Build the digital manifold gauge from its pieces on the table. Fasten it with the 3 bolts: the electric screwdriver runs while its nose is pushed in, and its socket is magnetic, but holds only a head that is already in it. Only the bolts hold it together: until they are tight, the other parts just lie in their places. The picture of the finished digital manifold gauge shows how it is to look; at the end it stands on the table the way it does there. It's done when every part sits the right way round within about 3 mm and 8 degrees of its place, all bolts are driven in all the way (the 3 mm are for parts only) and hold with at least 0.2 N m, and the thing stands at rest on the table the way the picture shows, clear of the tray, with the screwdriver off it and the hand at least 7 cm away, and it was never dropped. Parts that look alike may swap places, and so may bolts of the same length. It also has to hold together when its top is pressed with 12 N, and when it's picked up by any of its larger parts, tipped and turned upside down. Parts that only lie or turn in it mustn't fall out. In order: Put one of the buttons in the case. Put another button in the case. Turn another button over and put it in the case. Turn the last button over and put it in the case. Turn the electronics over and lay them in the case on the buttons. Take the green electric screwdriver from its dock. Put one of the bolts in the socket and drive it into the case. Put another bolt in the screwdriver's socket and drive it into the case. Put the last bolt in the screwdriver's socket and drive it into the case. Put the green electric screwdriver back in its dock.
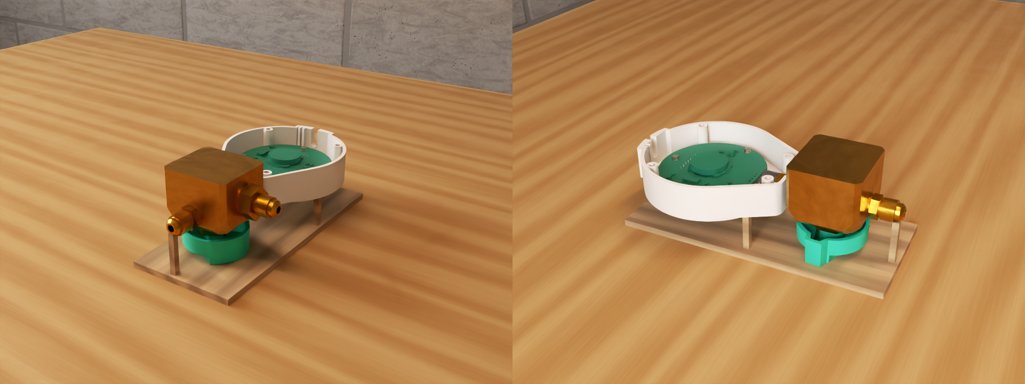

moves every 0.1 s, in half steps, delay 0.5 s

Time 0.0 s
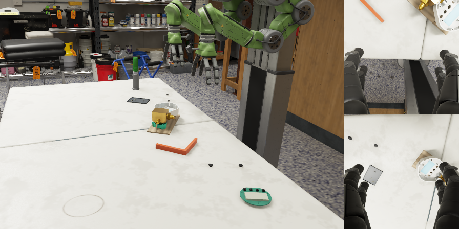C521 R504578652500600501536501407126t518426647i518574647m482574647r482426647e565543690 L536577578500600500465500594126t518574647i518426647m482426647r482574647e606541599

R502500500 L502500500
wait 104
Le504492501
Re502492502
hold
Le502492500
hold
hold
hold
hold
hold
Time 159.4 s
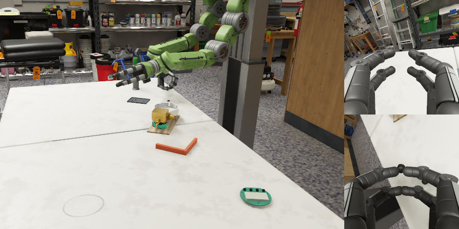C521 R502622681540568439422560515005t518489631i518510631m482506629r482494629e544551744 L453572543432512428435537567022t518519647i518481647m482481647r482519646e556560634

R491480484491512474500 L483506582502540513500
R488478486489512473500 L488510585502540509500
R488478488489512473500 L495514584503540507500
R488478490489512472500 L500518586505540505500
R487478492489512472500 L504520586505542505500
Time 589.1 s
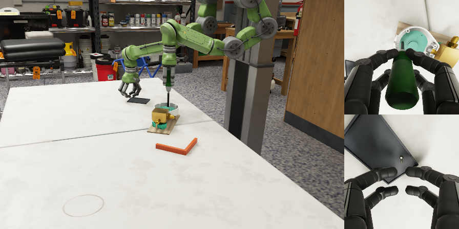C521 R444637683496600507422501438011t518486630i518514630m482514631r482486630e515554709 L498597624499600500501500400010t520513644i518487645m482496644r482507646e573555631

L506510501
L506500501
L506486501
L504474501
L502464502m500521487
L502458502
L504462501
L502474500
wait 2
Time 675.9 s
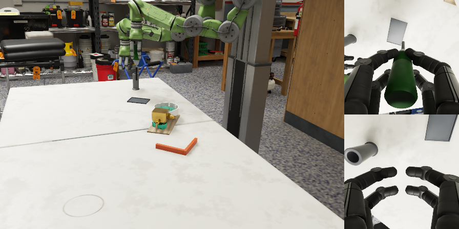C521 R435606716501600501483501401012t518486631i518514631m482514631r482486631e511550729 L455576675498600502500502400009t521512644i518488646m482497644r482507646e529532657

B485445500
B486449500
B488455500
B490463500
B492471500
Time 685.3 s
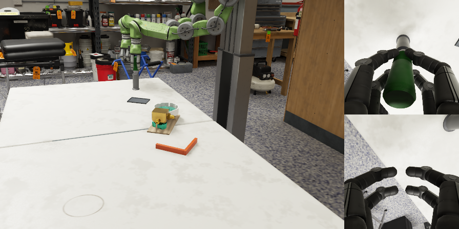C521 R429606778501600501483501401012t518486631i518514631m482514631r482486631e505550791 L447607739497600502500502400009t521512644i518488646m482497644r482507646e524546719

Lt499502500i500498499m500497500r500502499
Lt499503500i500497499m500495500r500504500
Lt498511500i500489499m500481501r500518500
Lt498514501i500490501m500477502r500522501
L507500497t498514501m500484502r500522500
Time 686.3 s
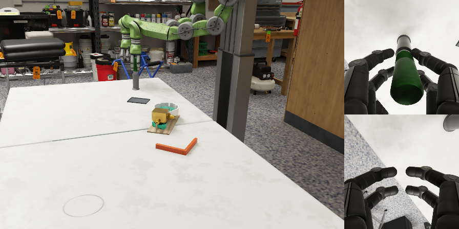C521 R429606779501600501483501401012t518486631i518514631m482514631r482486631e505550791 L447607740498600502500502400032t520526645i518477646m482481645r482521646e524546719

Lt500499500
Lt500499500i500497500m500498500r500502500
L502484498t500504500i500494500m500495500r500505500
L502466500r500505500
L502448500
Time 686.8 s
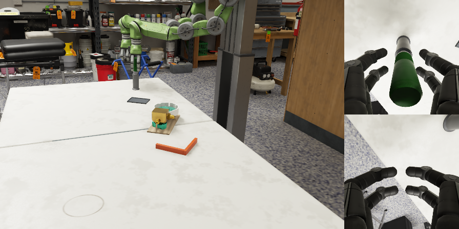C521 R429606779501600501483501401012t518486631i518514631m482514631r482486631e505550791 L448607740498600502500502400058t519539647i518466647m482465647r482536647e524546719

L502440500
L502434498
L505434497
L505436497
L503438496
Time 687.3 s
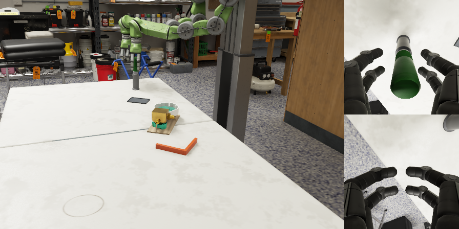C521 R429606779501600501483501401012t518486631i518514631m482514631r482486631e505550791 L448604740498600502500502400067t519542647i518459647m482459647r482541647e524545719

L503456496
L503480496
L504496499
hold
hold
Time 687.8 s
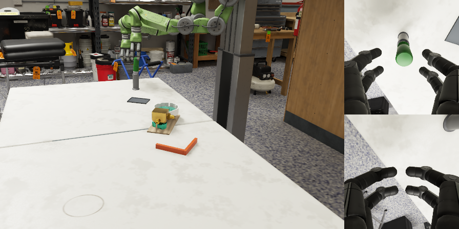C521 R429606779501600501483501401012t518486631i518514631m482514631r482486631e505550791 L448588739497600502500502400070t519543647i518457647m482458647r482543647e524538719

hold
hold
hold
hold
hold
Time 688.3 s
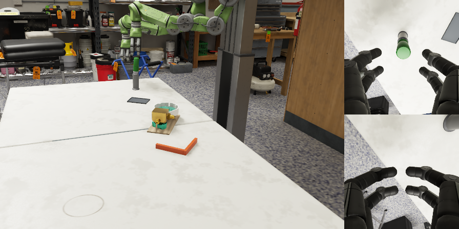C521 R429606779501600501483501401012t518486631i518514631m482514631r482486631e505550791 L448582739498600502500502400070t519543647i518457647m482458647r482543647e523535719

hold
hold
hold
hold
hold
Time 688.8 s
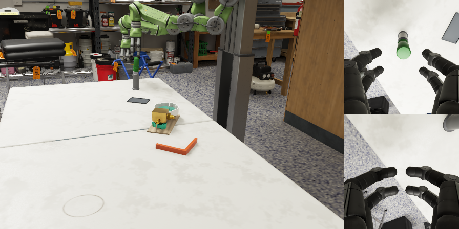C521 R429606779501600501483501401012t518486631i518514631m482514631r482486631e505550791 L448582739498600502500502400070t519543647i518457647m482458647r482543647e523535719

done
